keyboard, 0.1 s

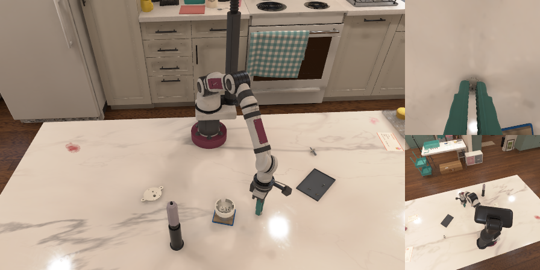R 190 943 689, 0 100 0, -53 0 -85, 9. Camera 964, -1 64 77, 100 2 0

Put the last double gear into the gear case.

> a11 r14 s2 e3 x8
